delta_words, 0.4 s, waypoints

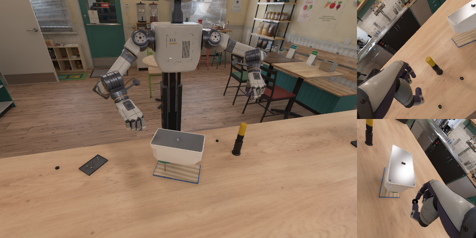R -169 458 608, -1 100 -1, 75 0 -66, 4, tips 18 32 107, 18 59 108, 6 44 66, -10 42 59, -21 40 53. L 388 414 843, 1 100 0, -7 0 100, 18, tips 17 -24 107, 17 -70 108, 7 -44 74, -10 -40 66, -21 -39 60. Base. Camera 687, 1 55 84, 100 -2 0

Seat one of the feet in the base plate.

R right 59 down 11 near 36 cw 17 close 3t500501498i500498499m500500500r500500500l500500500 L right 0 tipaway 0 open 1t500500500i500500500m500500500r500500500l500500500
